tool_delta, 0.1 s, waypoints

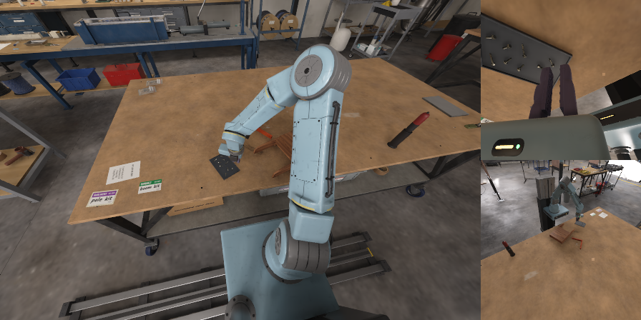R -15 606 462, 3 99 11, 96 0 -29, 11. Base. Camera 675, 0 79 61, 100 0 0

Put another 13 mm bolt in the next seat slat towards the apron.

R463474504501485481500 B500500500
